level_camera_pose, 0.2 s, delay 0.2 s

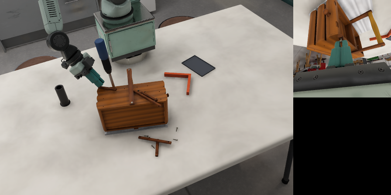R -247 736 839, 56 82 -15, 27 0 96, 5. Camera 920, -5 70 71, 100 8 0
R438684460556582485527500596005

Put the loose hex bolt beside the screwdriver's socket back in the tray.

R438683460556582485527500596000
